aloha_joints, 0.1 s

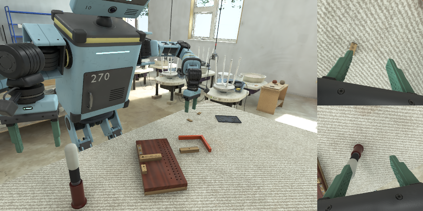R joints 80 73 -48 116 -92 105 63, 408 -400 1024, 0 0 -100, -41 -91 0, 72. L joints 120 91 -125 130 -107 71 41, 302 414 864, 0 -1 -100, 0 -100 1, 63. Torso joints 456. Base. Camera 909 -492 1303, -64 67 -37, 71 70 4
[2.097, 1.587, -2.175, 2.265, -1.861, 1.237, 0.723, 0.58, 1.404, 1.276, -0.837, 2.017, -1.607, 1.840, 1.099, 0.65, 0.456, 0.000, 0.000, 0.000]

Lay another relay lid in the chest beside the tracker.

[2.052, 1.685, -2.182, 2.236, -1.900, 1.201, 0.486, 0.58, 1.404, 1.275, -0.837, 2.016, -1.608, 1.841, 1.099, 0.65, 0.456, 0.000, 0.000, 0.000]
